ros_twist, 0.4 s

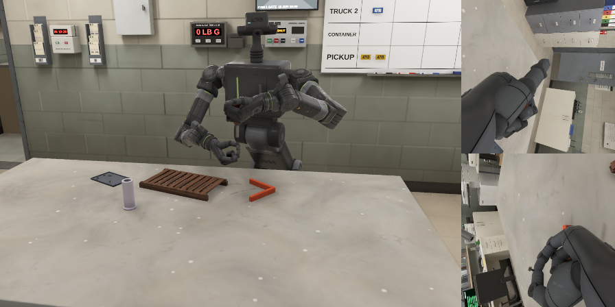R 504 135 162, -18 97 17, 70 25 -67, 0, tips 18 39 106, 20 51 108, 7 45 63, -10 42 56, -22 42 51. L 700 145 393, 23 -93 29, -81 -2 59, 0, tips 68 -94 80, 22 -41 72, 5 -34 65, -11 -33 63, -28 -43 72. Base. Camera 1807 708 618, -86 -41 -31, -43 90 -1

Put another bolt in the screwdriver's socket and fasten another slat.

right_twist: {linear: {x: 0.000, y: 0.001, z: 0.000}, angular: {x: 0.05, y: 0.01, z: 0.02}}
right_gripper: {position: 0.000}
right_thumb: {thumb_x: 0.000, thumb_y: 0.000, thumb_z: 0.000}
right_index: {index_x: 0.000, index_y: 0.000, index_z: 0.000}
right_middle: {middle_x: 0.000, middle_y: 0.000, middle_z: 0.000}
right_ring: {ring_x: 0.000, ring_y: 0.000, ring_z: 0.000}
right_little: {little_x: 0.000, little_y: 0.000, little_z: 0.000}
left_twist: {linear: {x: -0.012, y: -0.007, z: -0.007}, angular: {x: -0.01, y: -0.01, z: -0.04}}
left_gripper: {position: 0.000}
left_thumb: {thumb_x: 0.000, thumb_y: 0.000, thumb_z: 0.000}
left_index: {index_x: 0.000, index_y: 0.000, index_z: 0.000}
left_middle: {middle_x: 0.000, middle_y: 0.000, middle_z: 0.000}
left_ring: {ring_x: 0.000, ring_y: 0.000, ring_z: 0.000}
left_little: {little_x: 0.000, little_y: 0.000, little_z: 0.000}
cmd_vel: {linear: {x: 0.000, y: 0.000}, angular: {z: 0.000}}
